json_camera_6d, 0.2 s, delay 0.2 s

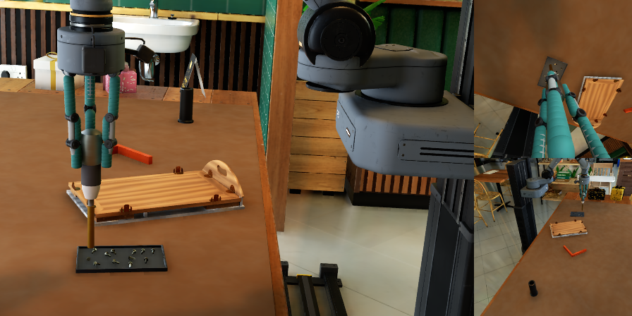R -229 -3 1171, -6 96 28, -96 -13 25, 37. Base. Camera 528, 6 -96 -28
{"arm": {"position": [-0.229, -0.003, 1.171], "rotation": [-0.278, 0.255, -0.926, -0.959, -0.130, 0.252], "gripper": 0.037}, "base": [0.000, 0.000, 0.000]}

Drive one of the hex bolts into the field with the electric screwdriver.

{"arm": {"position": [-0.224, 0.017, 1.181], "rotation": [-0.278, 0.255, -0.926, -0.959, -0.130, 0.252], "gripper": 0.020}, "base": [0.000, 0.000, 0.000]}
